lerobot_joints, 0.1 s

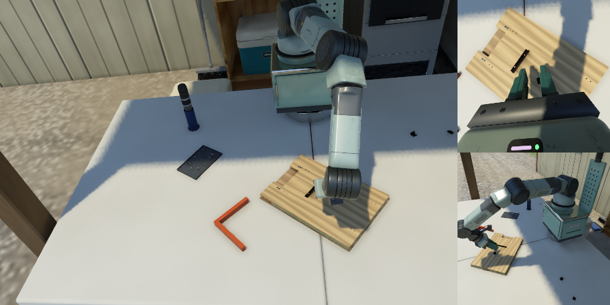R joints -18 78 -26 55 23 90 -12, 495 30 834, -61 -6 -79, -11 99 1, 27. Camera 1205 -51 1654, -72 -19 -67, -10 98 -16
{"j1.pos": -17.7, "j2.pos": 78.3, "j3.pos": -25.7, "j4.pos": 54.6, "j5.pos": 23.3, "j6.pos": 89.6, "j7.pos": -12.2, "grip.pos": 29}

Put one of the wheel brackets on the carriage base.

{"j1.pos": -22.4, "j2.pos": 73.7, "j3.pos": -25.8, "j4.pos": 63.8, "j5.pos": 17.8, "j6.pos": 77.8, "j7.pos": -22.9, "grip.pos": 29}
